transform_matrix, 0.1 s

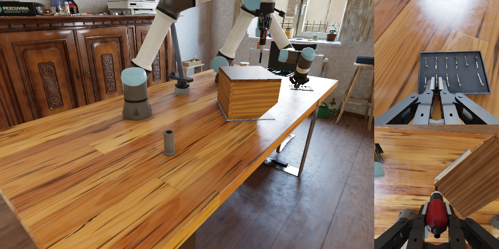R 421 182 379, 0 0 -100, 6 -100 0, 30. L 536 580 30, -23 50 -84, 91 42 0, 6. Camera 989 -1130 489, -58 69 -43, 76 64 1
right matrix: 0.998 0.062 -0.002 0.421 0.062 -0.998 0.003 0.182 -0.001 -0.003 -1.000 0.379; gripper: 0.030
left matrix: -0.349 0.910 -0.226 0.536 0.762 0.415 0.497 0.580 0.546 0.002 -0.838 0.030; gripper: 0.006

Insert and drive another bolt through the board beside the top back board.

right matrix: 0.998 0.062 0.002 0.420 0.062 -0.998 0.001 0.183 0.002 -0.001 -1.000 0.375; gripper: 0.020
left matrix: -0.349 0.910 -0.225 0.536 0.762 0.415 0.497 0.580 0.546 0.002 -0.838 0.030; gripper: 0.000
